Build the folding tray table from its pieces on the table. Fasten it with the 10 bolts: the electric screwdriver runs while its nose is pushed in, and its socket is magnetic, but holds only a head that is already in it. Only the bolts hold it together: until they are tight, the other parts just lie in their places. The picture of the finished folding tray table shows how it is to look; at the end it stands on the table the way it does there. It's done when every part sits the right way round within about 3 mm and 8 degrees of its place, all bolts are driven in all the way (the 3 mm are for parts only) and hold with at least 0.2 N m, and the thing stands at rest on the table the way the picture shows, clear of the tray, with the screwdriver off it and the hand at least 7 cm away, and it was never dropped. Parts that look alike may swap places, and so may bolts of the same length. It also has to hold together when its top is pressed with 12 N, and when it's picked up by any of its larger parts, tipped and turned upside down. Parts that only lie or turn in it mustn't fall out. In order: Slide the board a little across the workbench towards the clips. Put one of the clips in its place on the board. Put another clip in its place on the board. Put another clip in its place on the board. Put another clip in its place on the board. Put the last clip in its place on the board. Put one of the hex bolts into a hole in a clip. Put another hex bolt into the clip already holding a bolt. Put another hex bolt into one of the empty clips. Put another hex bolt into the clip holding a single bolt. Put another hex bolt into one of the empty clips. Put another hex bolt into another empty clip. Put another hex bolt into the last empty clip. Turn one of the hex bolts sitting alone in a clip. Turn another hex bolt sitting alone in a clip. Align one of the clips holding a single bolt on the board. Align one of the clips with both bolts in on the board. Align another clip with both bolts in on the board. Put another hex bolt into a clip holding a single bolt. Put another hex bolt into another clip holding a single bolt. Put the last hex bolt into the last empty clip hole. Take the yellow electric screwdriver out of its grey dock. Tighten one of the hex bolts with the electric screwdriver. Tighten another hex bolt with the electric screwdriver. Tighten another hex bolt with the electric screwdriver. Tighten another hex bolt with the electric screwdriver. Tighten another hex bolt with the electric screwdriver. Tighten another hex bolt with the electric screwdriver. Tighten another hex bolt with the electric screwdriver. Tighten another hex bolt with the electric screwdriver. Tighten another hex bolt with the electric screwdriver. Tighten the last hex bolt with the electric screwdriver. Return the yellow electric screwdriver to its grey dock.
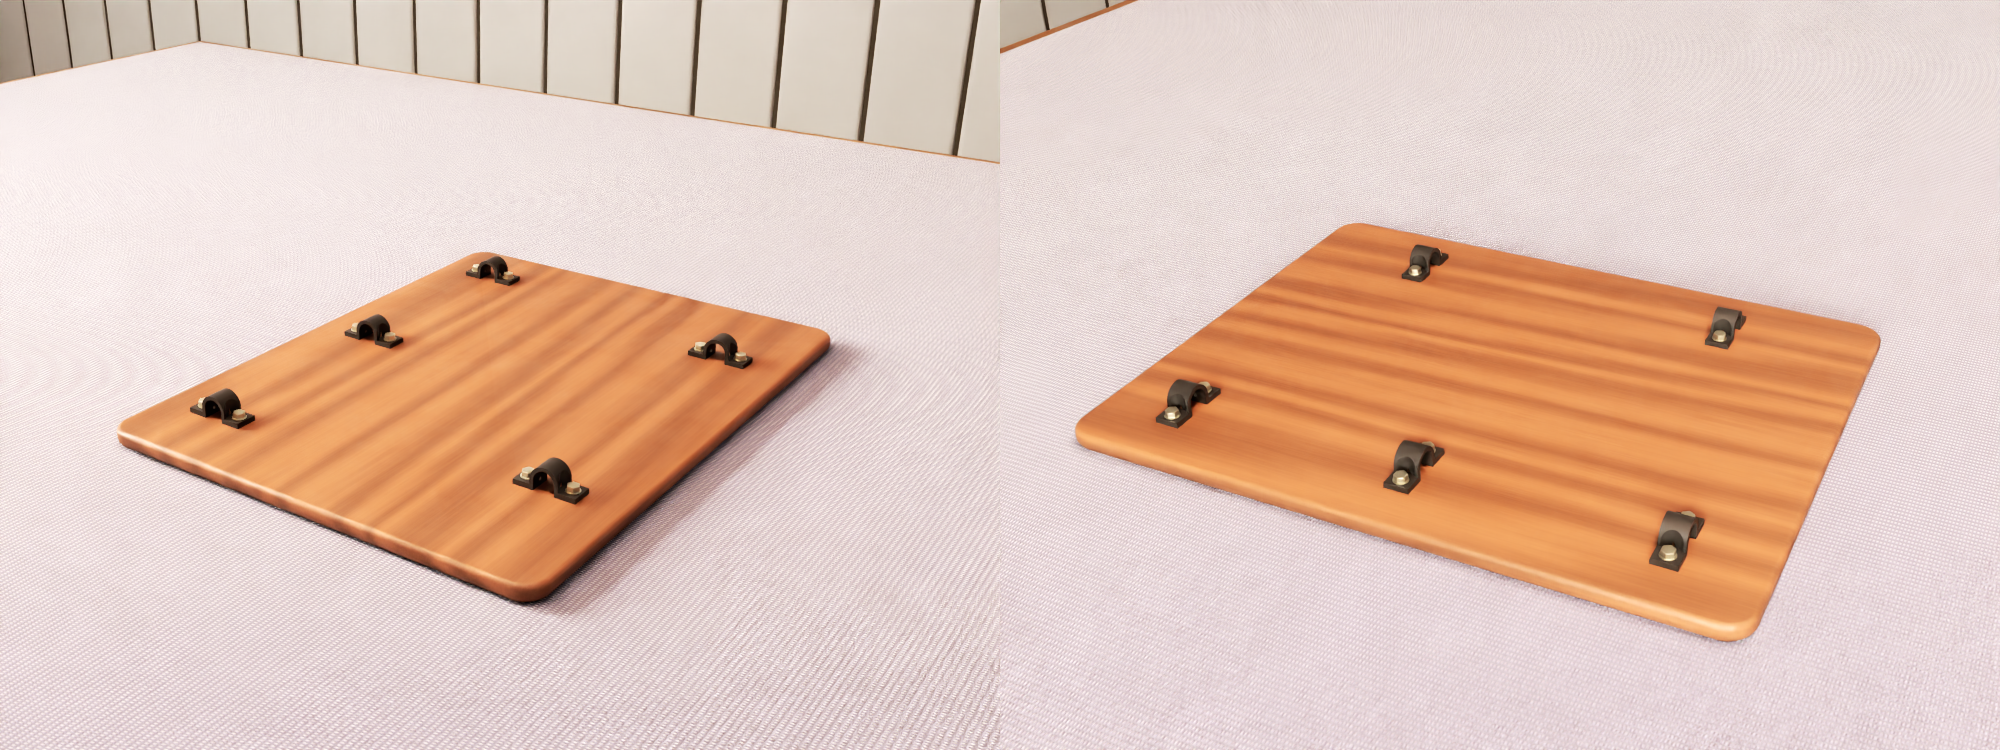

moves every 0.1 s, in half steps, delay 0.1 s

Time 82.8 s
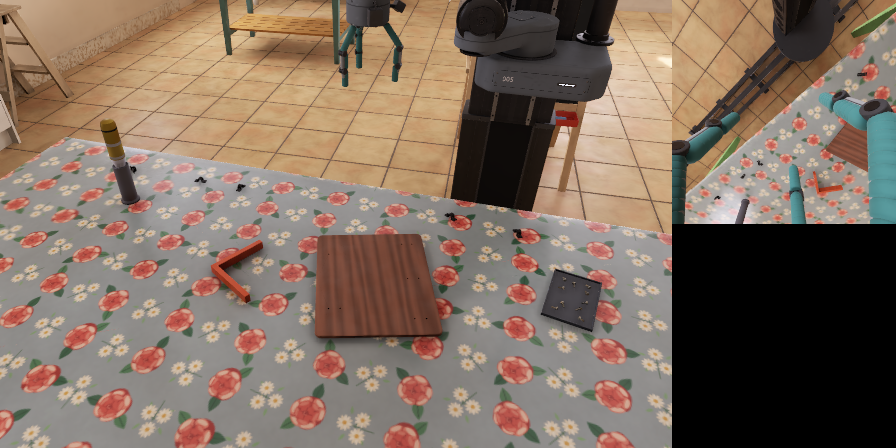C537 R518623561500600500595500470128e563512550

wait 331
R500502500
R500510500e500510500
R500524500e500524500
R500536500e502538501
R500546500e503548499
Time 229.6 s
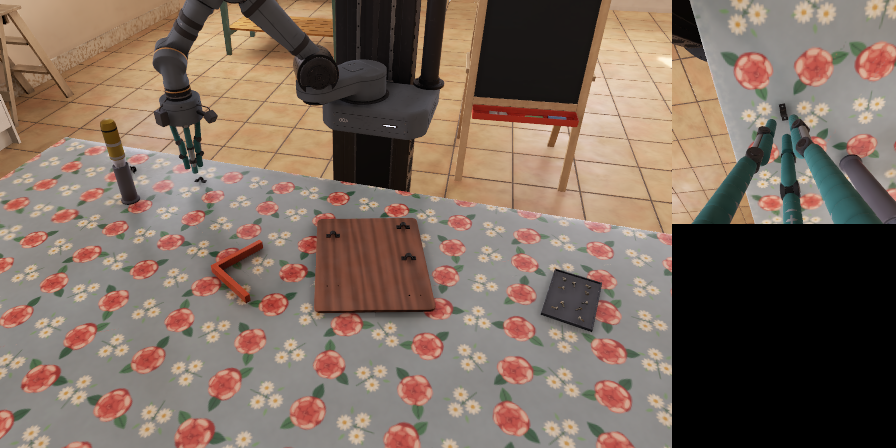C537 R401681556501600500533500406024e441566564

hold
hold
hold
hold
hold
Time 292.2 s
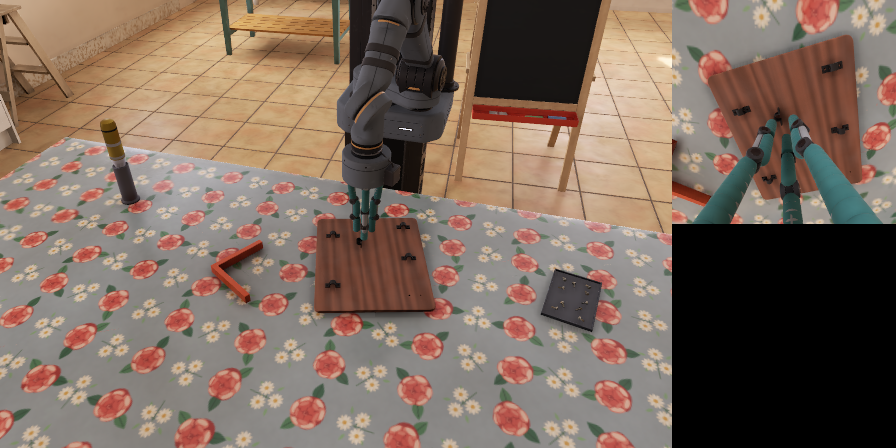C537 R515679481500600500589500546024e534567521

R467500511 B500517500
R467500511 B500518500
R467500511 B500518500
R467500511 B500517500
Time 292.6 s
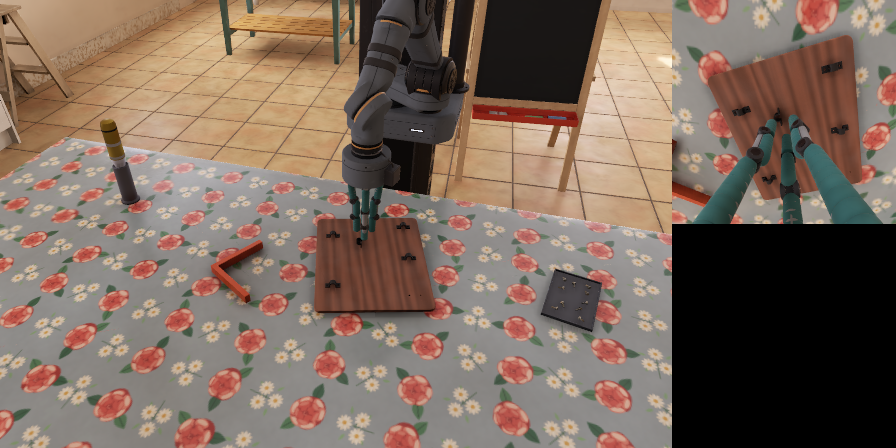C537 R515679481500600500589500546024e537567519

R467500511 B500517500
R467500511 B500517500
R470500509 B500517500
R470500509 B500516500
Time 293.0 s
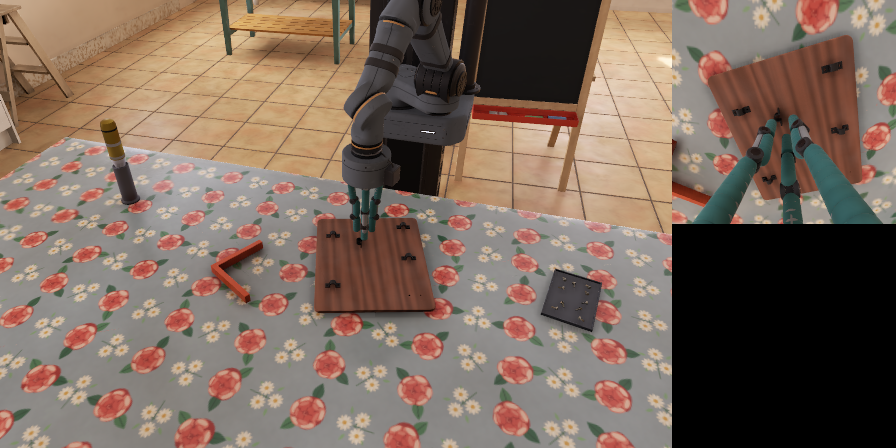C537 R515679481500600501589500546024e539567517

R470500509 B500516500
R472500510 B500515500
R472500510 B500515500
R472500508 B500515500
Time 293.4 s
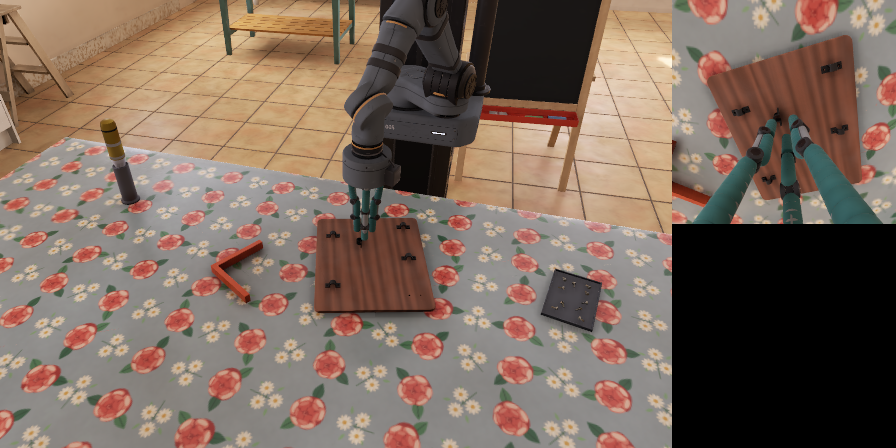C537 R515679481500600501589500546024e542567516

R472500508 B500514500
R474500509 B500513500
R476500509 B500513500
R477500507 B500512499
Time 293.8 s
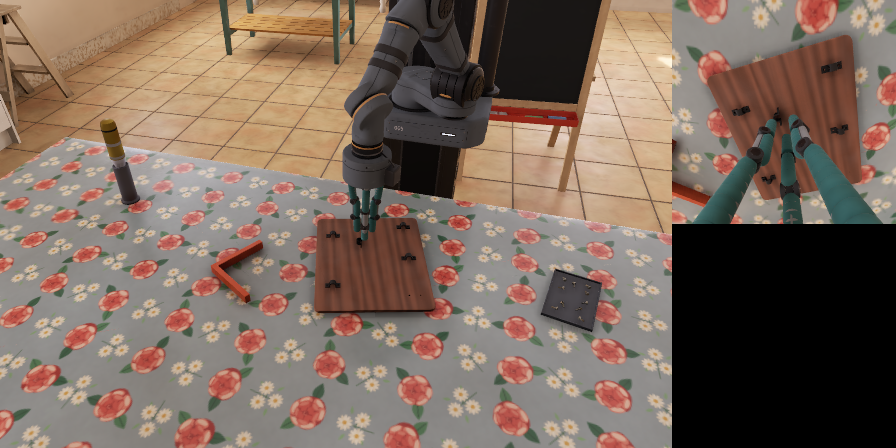C537 R515679481500600501589500546024e544567514

R479500506 B500511499
R481500507 B500511500
R481500507 B500510501
R484500505 B500509500
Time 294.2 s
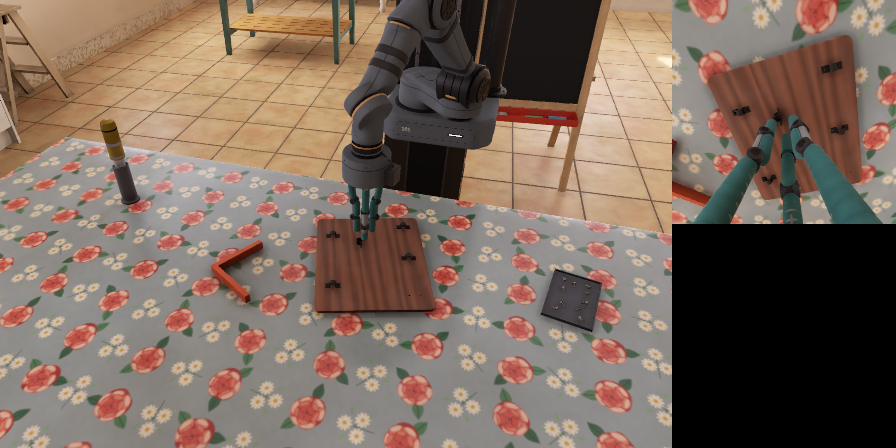C537 R515679480500600501589500546024e545567513

R484500505 B500508500
R486500504 B500508500
R489500503 B500507500
R491500503 B500506500
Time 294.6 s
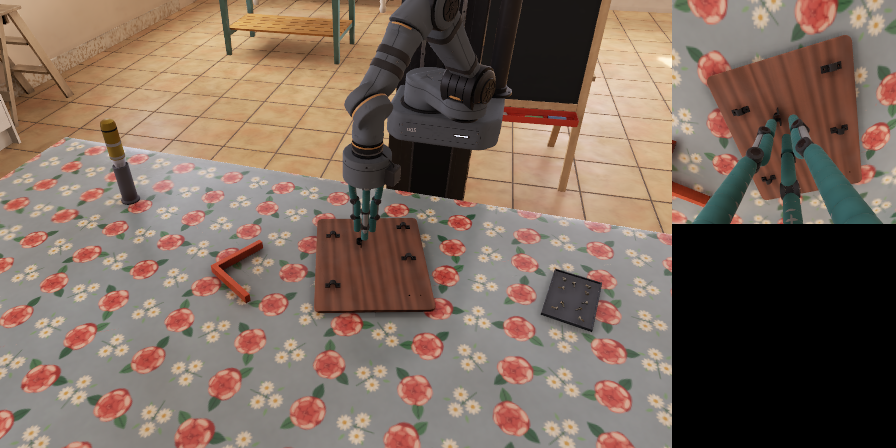C537 R515679480500600501589500546024e546567512

R491500503e499506504 B500504500
R491500503 B500504500
hold
R498500499 B500502500
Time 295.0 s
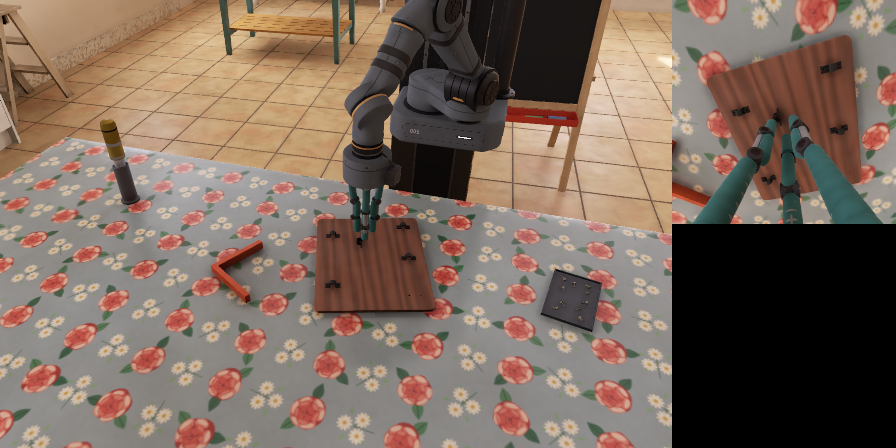C537 R515679481500600501589500546024e547568512

R498500499
hold
R500500500
hold
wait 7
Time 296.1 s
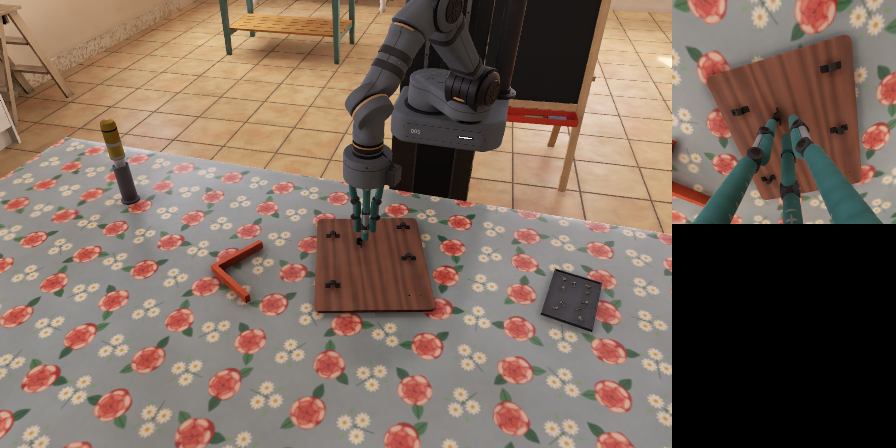C537 R515679480500600501589500546024e548568512

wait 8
R500500500500504500527
R500500500500514500500
R498498499500528500500
R497498501500540500500
R497500501500548500500
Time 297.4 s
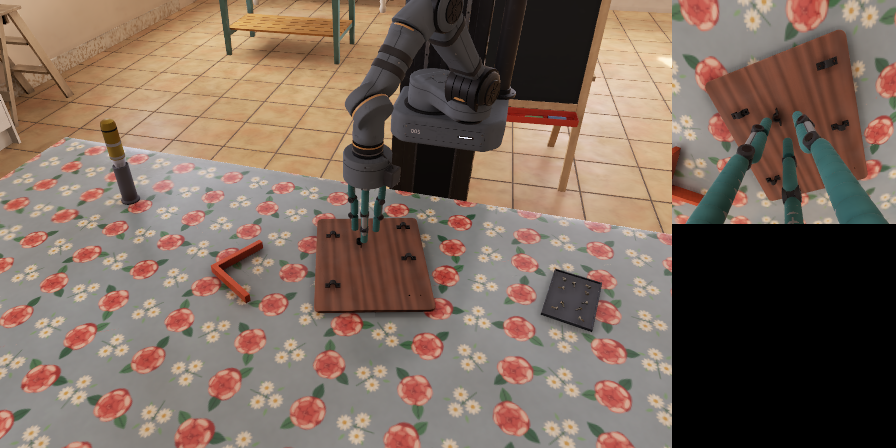C537 R515679480500600501596500528052e548568512

R497500501500558500500
R496500501500564500500
R496500501500566500500
R498500499500566500500
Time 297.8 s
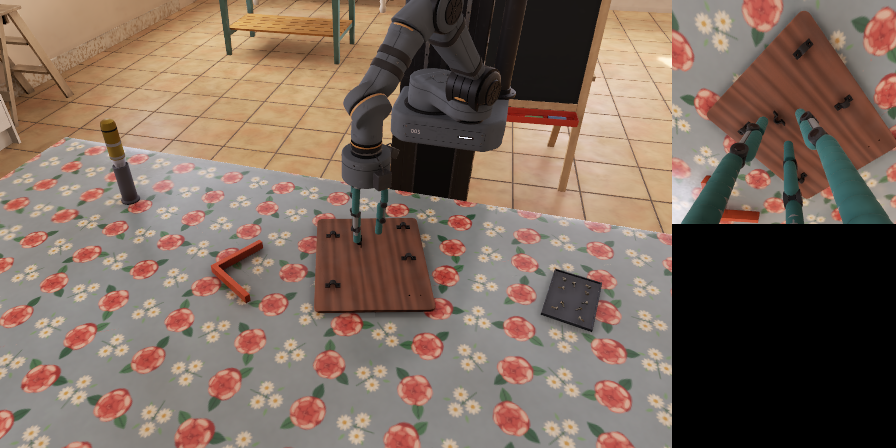C537 R514679481500600501598500483051e547569513

R498500499500564500500
R497500501500564500500
R497500503500566500500
R497500503499566502500
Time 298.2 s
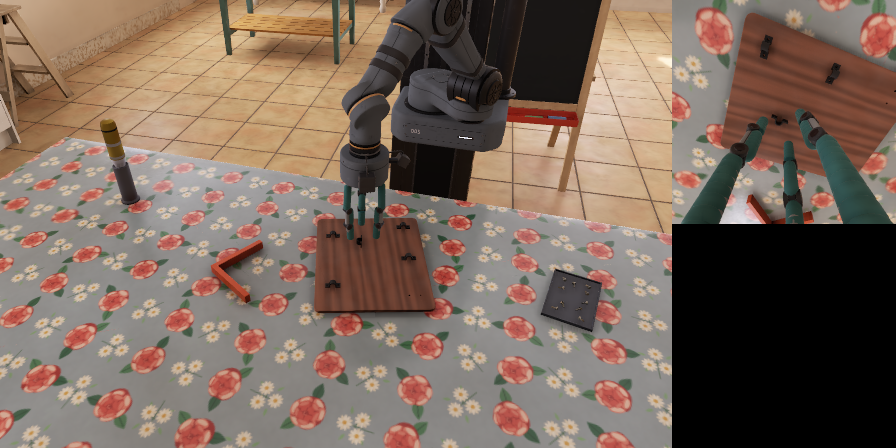C537 R514679481500600501582500443051e547570513

R495500503499566502500
R496498501500566500500
R496498501500566500500
R496500501500564500500e505508504
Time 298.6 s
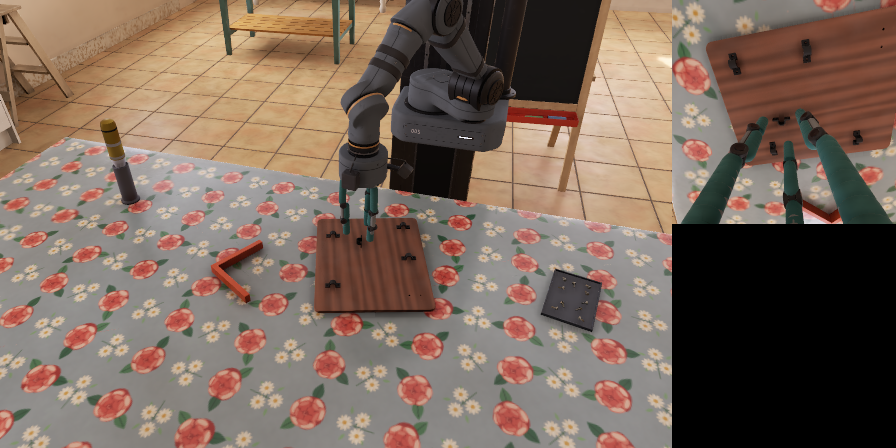C537 R513679481500600501545501411051e547570513

R497500501500564500500
R497500501500566500500
R496500501500566500500
R496500501499566502500
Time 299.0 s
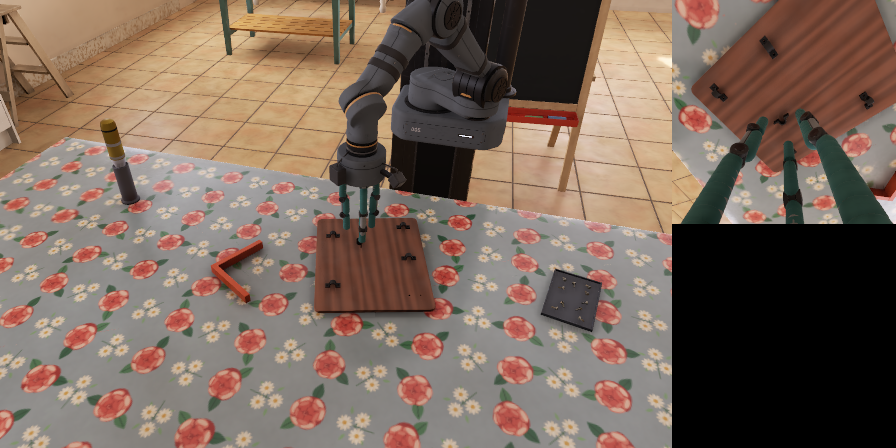C537 R512679481500600501497501400051e548571514

R497500501499566502500
R497500501500564500500
R497500501500564500500
R497500503500566500500
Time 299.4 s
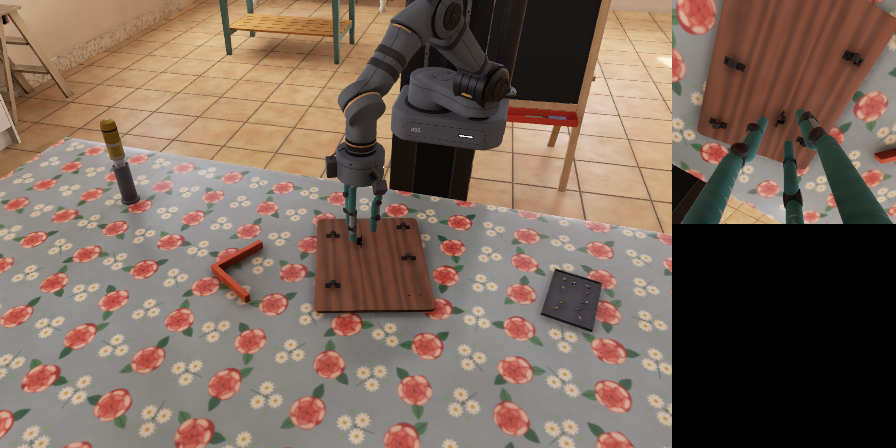C537 R511679482500600500445500417051e548572514

R497500503500566500500
R497500503500566500500
R497500501500566500500
R497498501500564500500
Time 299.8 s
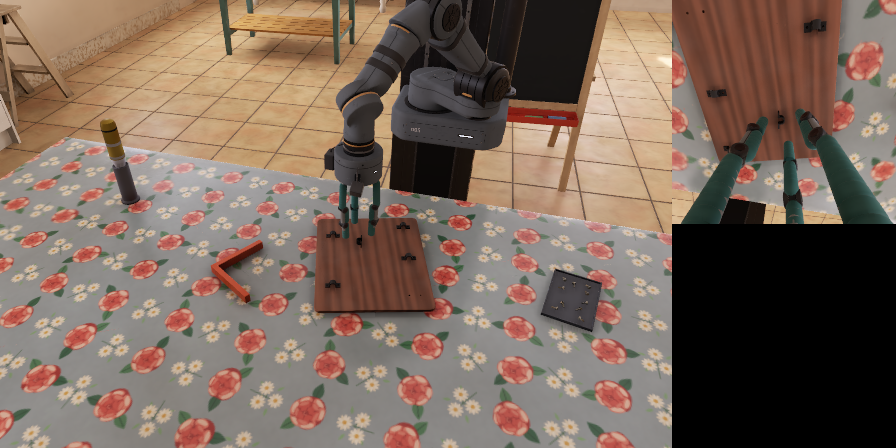C537 R511679482500600500411500453051e548572515

R497498501500562500500e505508504
R496500501500558500500
R497500501500546500500
R496500501500536500500
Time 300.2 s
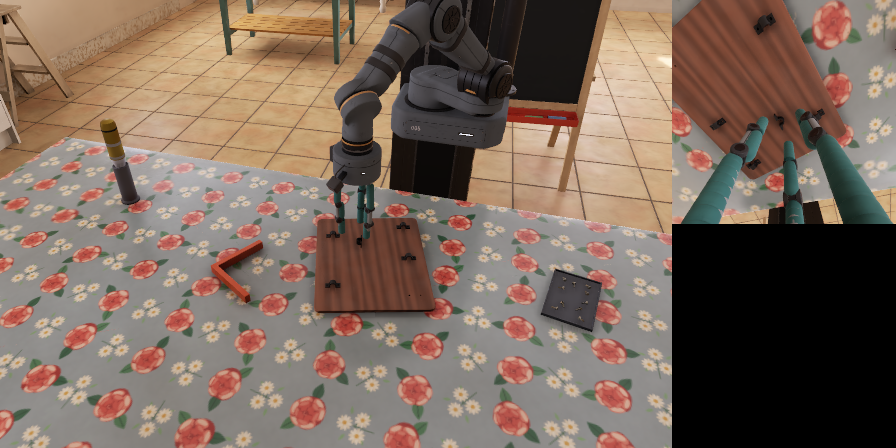C537 R510679483500600500400500490051e548574515

R498500499499528502500
R500500500499518502500
R500500500502508501500
hold
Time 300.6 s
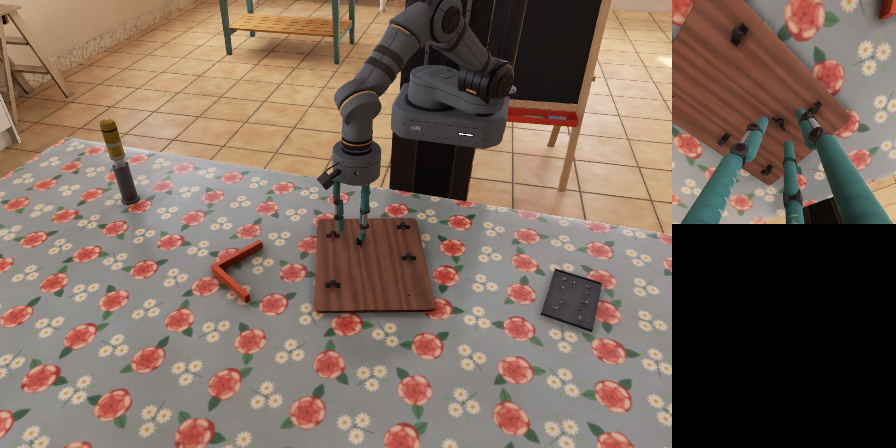C537 R510679483499600500400499508051e548574515

hold
hold
hold
R500500500
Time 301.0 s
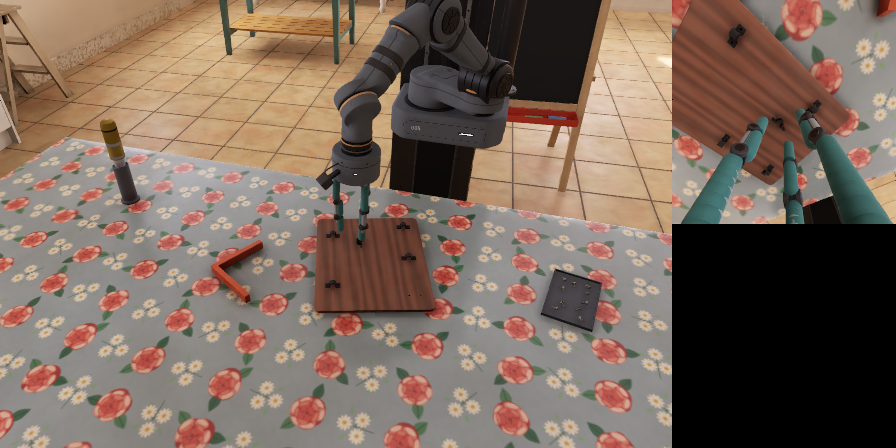C537 R510679483500600501400499509051e548574515

hold
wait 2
Re496492499
Re491482495
Re485476493
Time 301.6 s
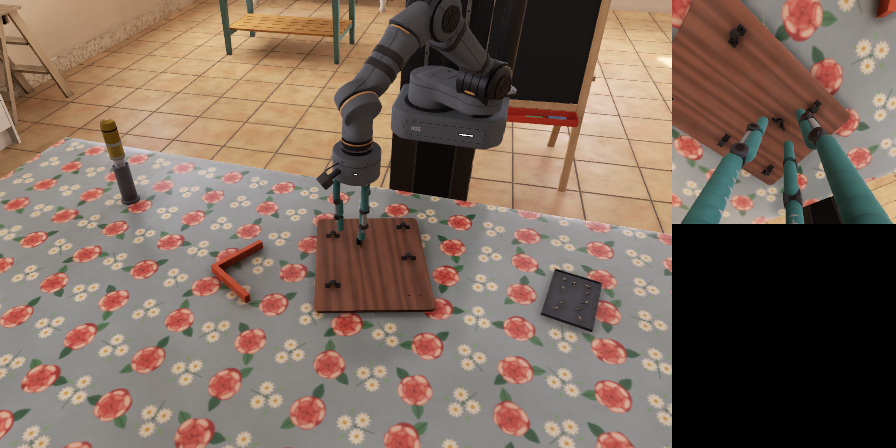C537 R510679483499600501400499509051e547572514

Re483474493
Re483476493
Re482476492
Re481478494
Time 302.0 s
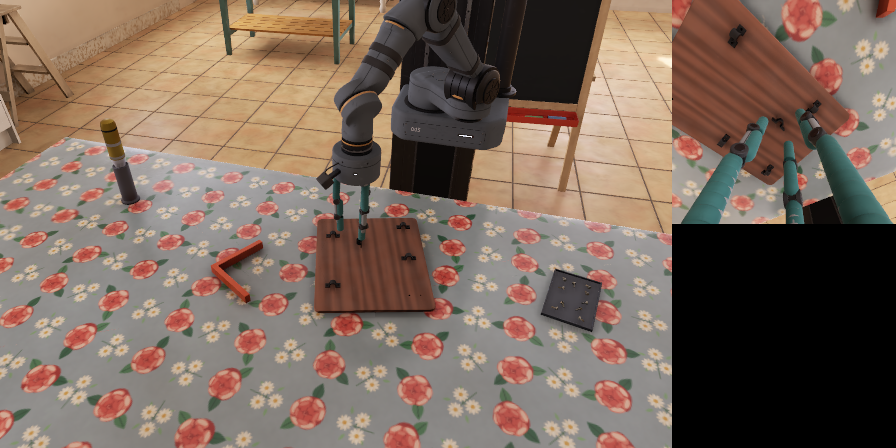C537 R510679483499600501400499508051e543567513

Re480482496
Re482482498
Re481484500
Re481486500
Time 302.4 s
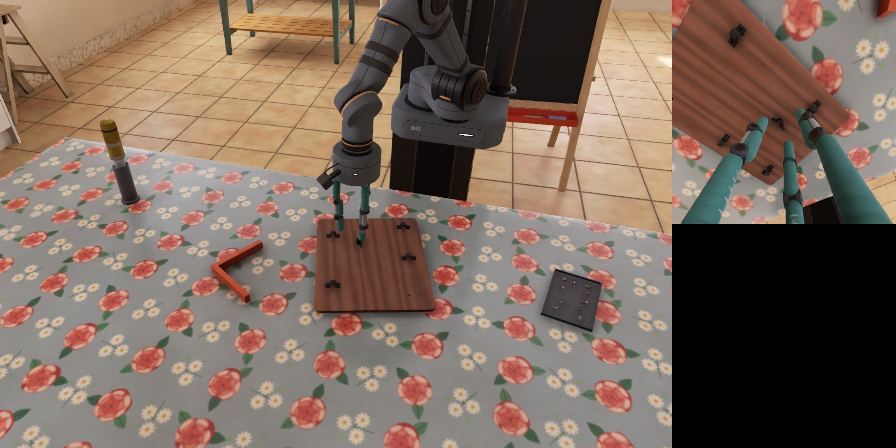C537 R510679483499600501400499508051e539563512

hold
hold
hold
hold
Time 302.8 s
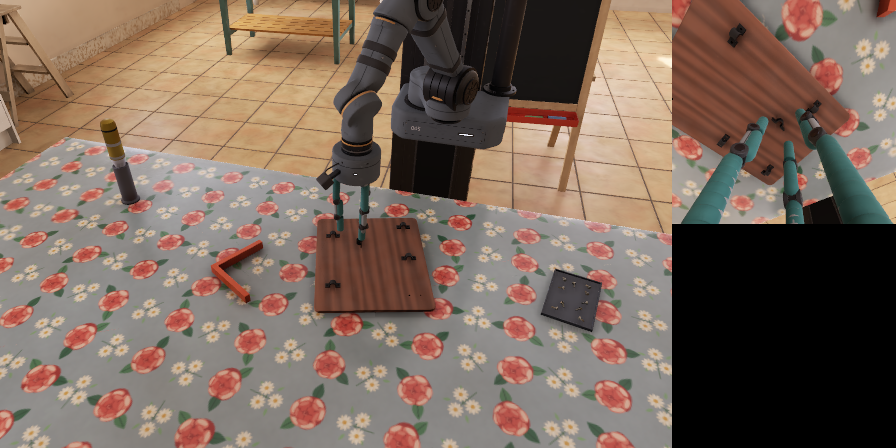C537 R510679483499600501400499508051e538562512

hold
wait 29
R500510500
R502532501498498499500
R504546501497496501500
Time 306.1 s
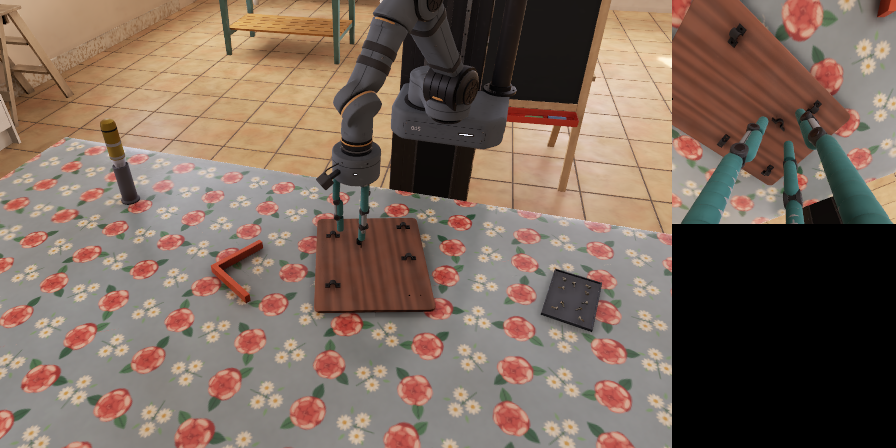C537 R510682483500600500400500508051e537564511

R502534501
R502512501
hold
R500500500
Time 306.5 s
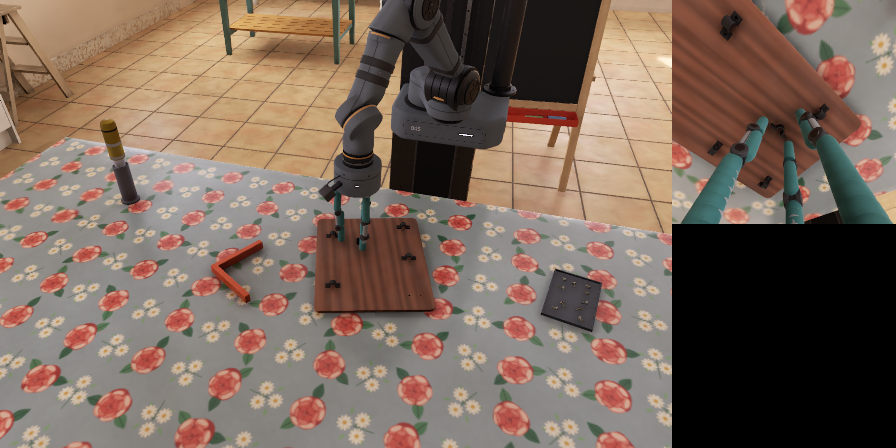C537 R510686483499600500400499507051e536566509

hold
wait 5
R500500500500500500484
hold
hold
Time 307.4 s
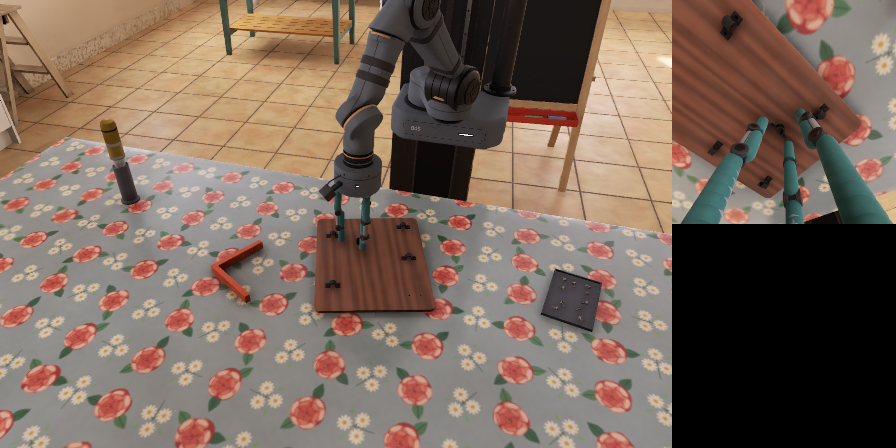C537 R510686483499600499400499507043e536566509

hold
hold
hold
R500500500500500500506
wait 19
R500496500
R499484502
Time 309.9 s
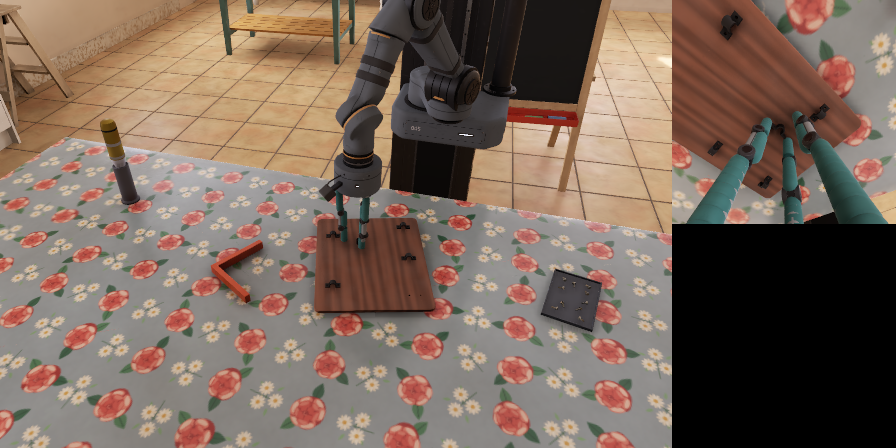C537 R510686483499600499400499507039e536565509

R499472502500496500500
R500460500501482503500
R501458498503466505500
R501472496504450508500
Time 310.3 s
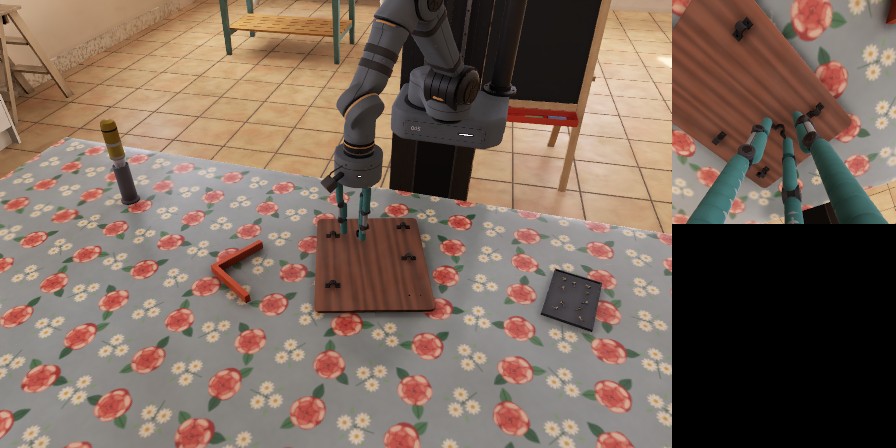C537 R510677483496600500401496489039e540561513

R503488499503440509500
R503498499505436510500
R503500499505436510500
R502500501507436511500
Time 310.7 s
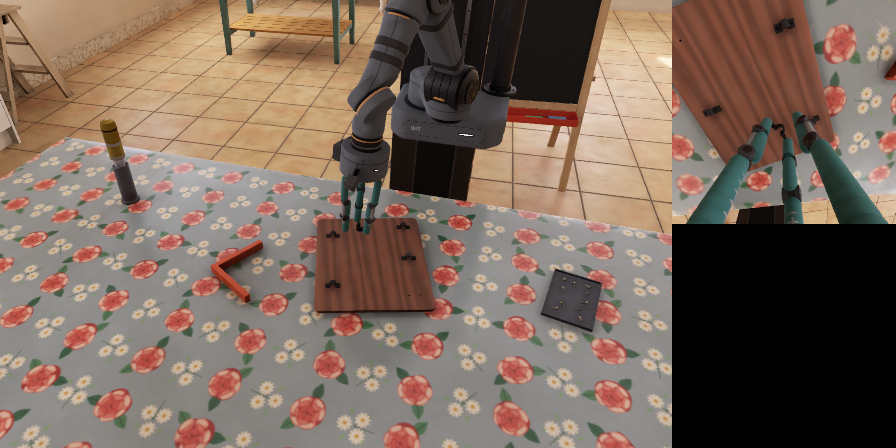C537 R511677482490599500415491449039e543560513

R503500503509436511500
R504500501512436510500
R504500499512436510500
R502500501512436510500
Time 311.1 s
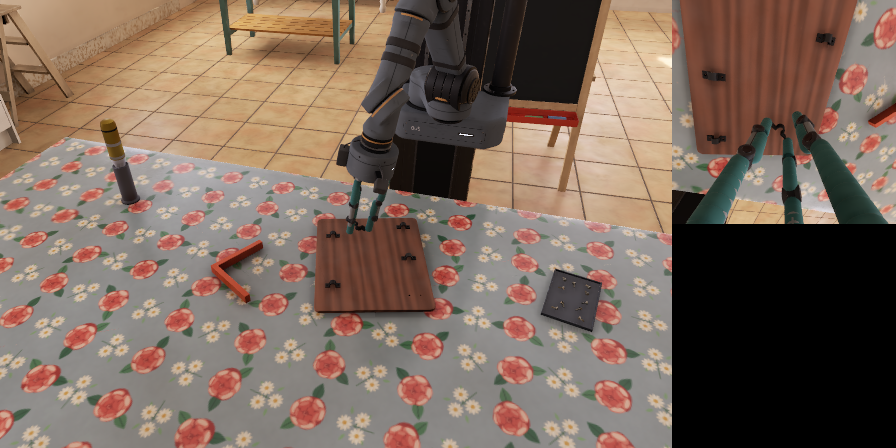C537 R511677482481598500455491411039e547559513

R502498501513438511500
R502498501516438509500
R502500501516438509500
R502502501518438510500
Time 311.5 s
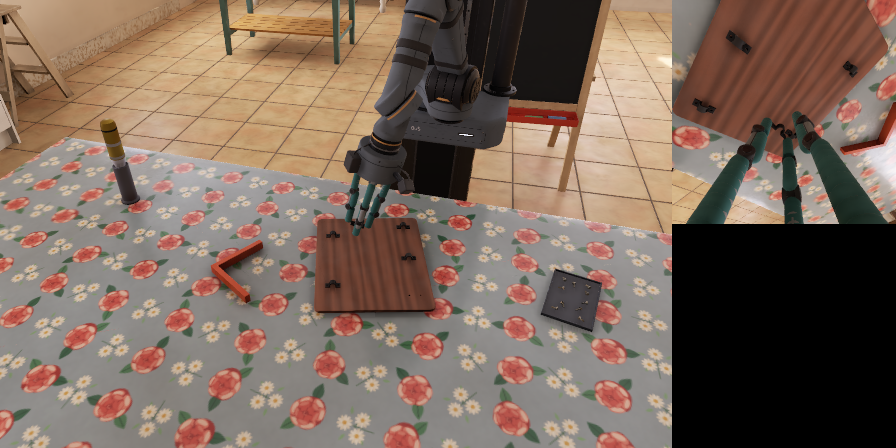C537 R512677483473596501501501400039e550558512

R502500501520438510500
R504500499520438510500
R504502499520440509500
R503500499522440509500
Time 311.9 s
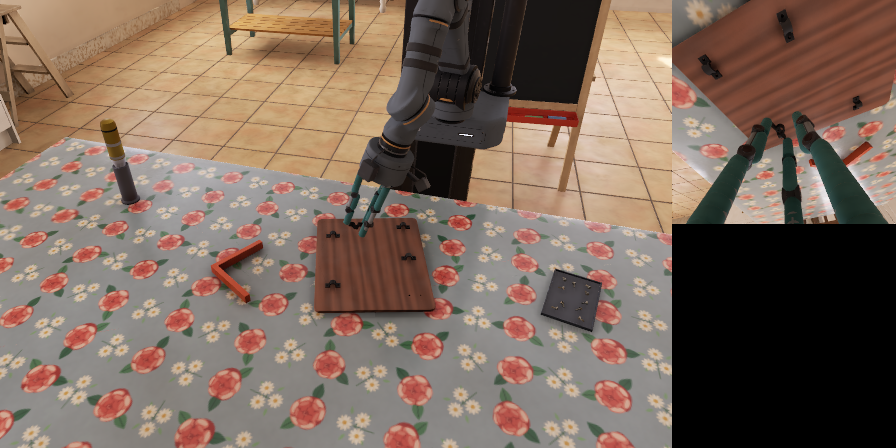C537 R512677482466594501540515410039e553558511

R500500500524440510500
R502500501524440510500
R502500501526440510500
R504500501529442509500
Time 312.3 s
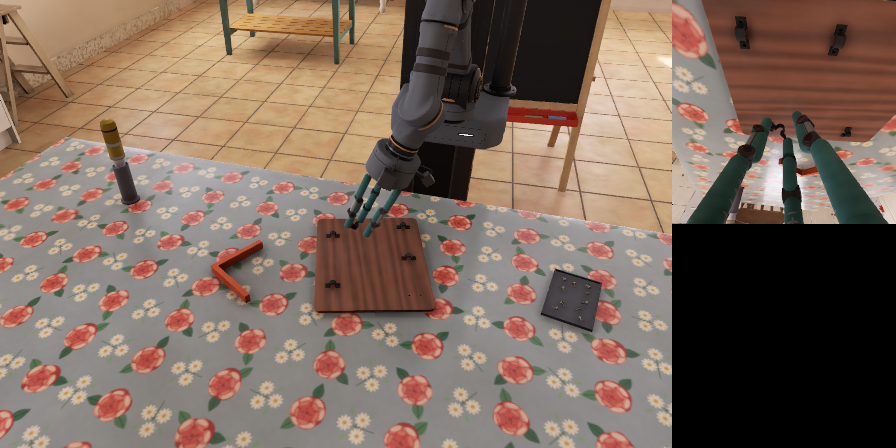C537 R513677482459591501574534441039e555559509

R504500501529442509500
R502502501529442509500
R500502500531444510500
R500502500533444508500
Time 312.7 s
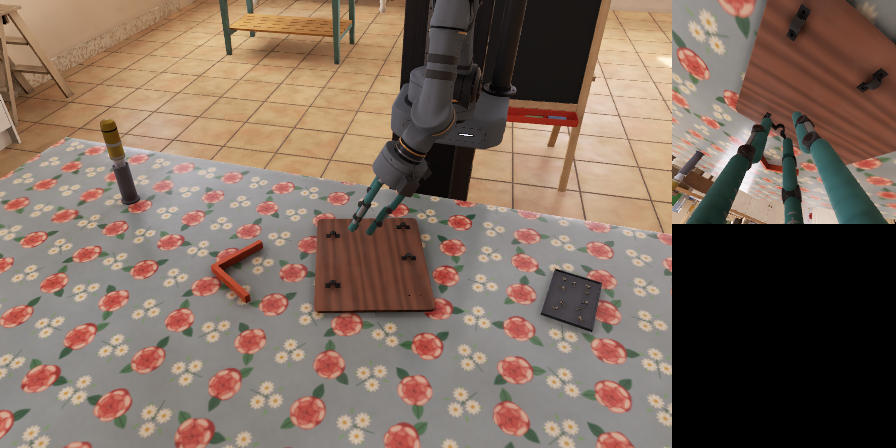C537 R513677482452588502587548487039e557560507

R503500499533444508500
R502500501533444508500
R502500501535446509500
R502500501535446509500
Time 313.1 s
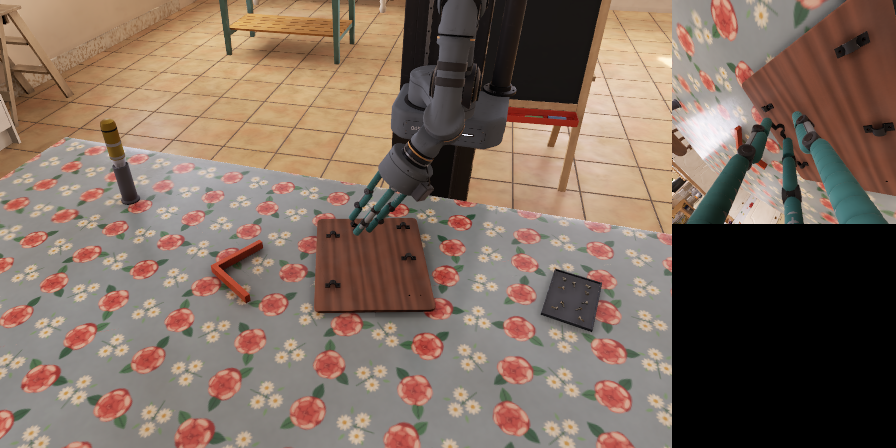C537 R513677482446584502579550536039e560561504

R503502499537448510500
R504502499537448508500
R504502499539448508500
R502502501541448509500
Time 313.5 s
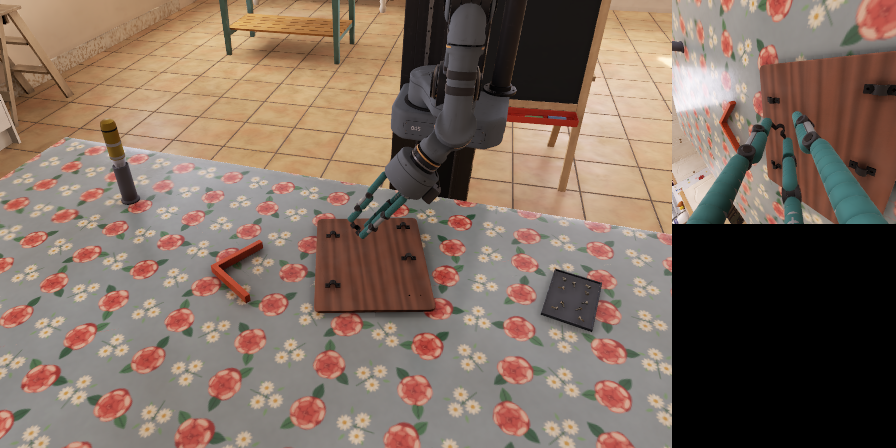C537 R514678482438579502549536579039e562563500

R502502501541450509500
R503500499541450509500
R503500499544450508500
R502500501544452508500
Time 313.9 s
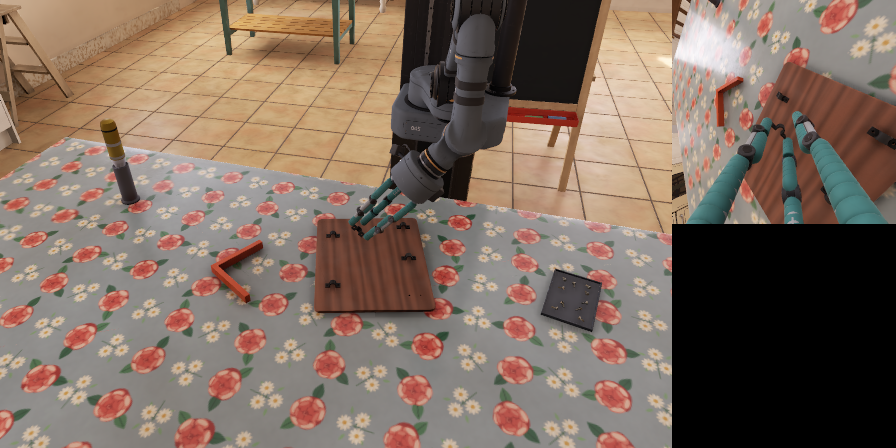C537 R515678482433574502513509599039e565566496

R502500501544454508500
R503500499546454508500
R503500499548454509500
R500500500548456509500
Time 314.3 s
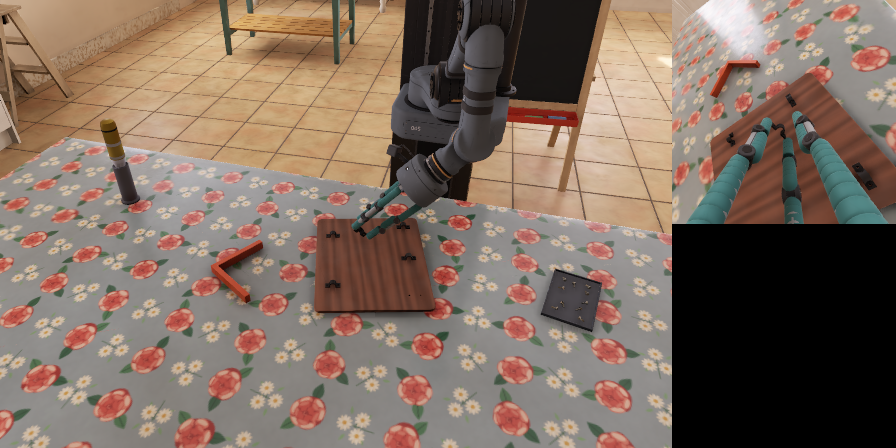C537 R515678482427568503479474594039e569569492

R499500502548456509500
R502500501550456507500
R504502501550458507500
R504502501550460507500
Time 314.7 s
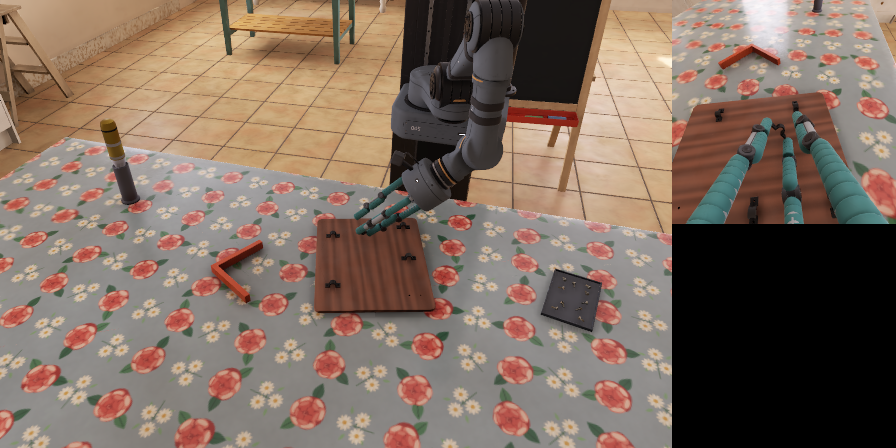C537 R516678482422562503455441567039e572573489

R502502501552460508500
R503502499554462509500
R503504499552464508500
R502506501546468506500
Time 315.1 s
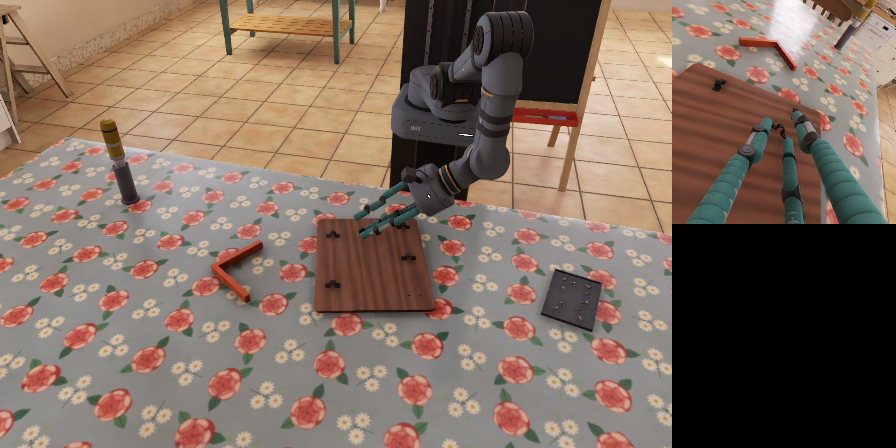C537 R516679482417556504447419525039e576578485

R501510503538472506500
R502518501529480503500
R502522501518488502500
R502524501
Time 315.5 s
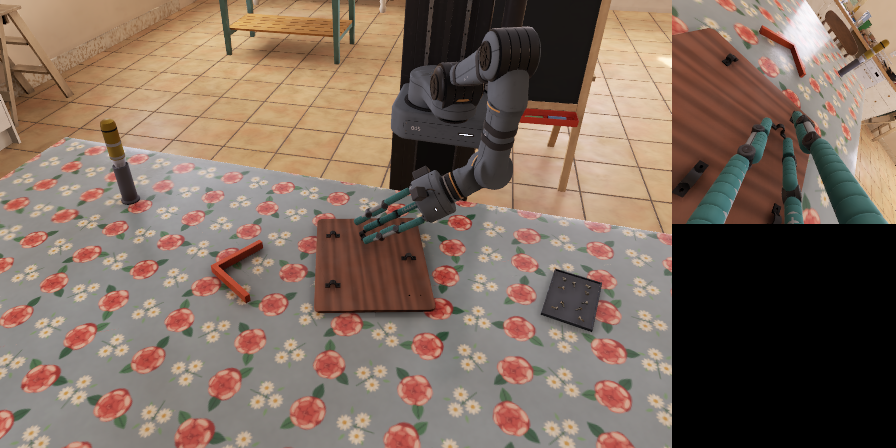C537 R516682482415553503447415503039e578584481

R502520501502498501500
hold
hold
R500500500
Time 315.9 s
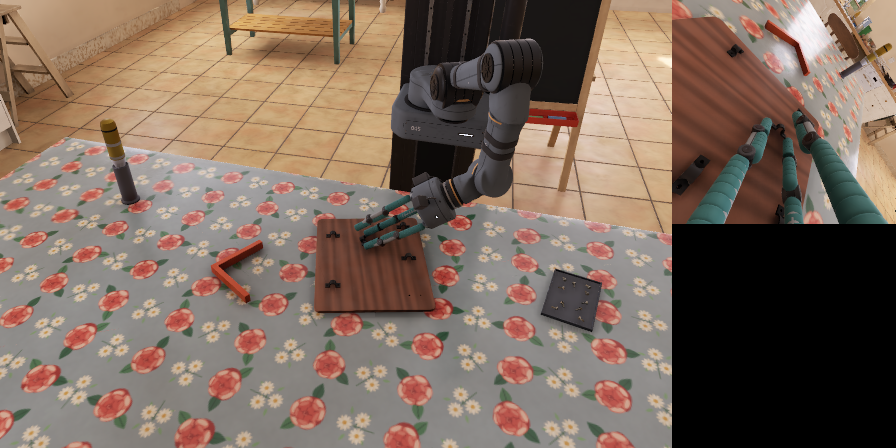C537 R517685482415553503447415502039e579587480

hold
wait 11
R500502500
R500504500
R500506500
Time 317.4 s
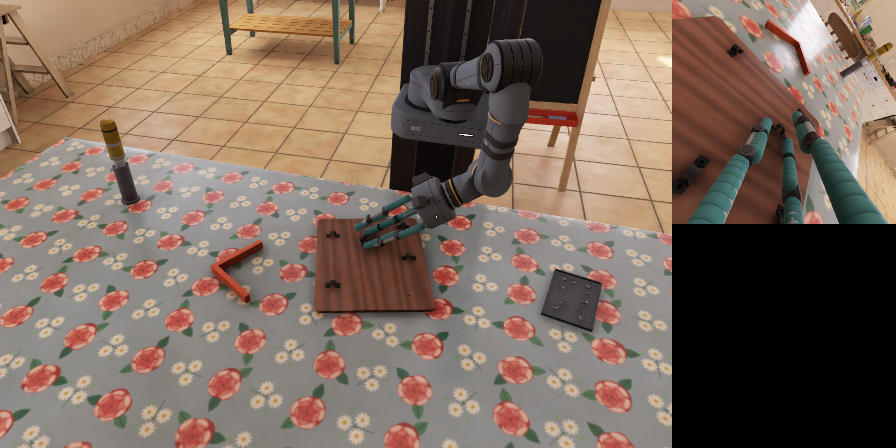C537 R516685482415553503447415502039e579587480

hold
hold
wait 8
R500502500501500498514
R500502500501500498512
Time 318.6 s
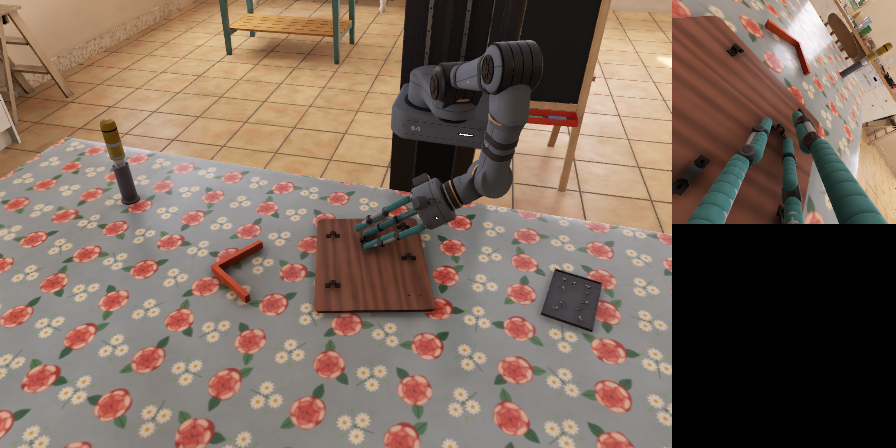C537 R517685482415552503448415502038e579587479

hold
hold
hold
hold
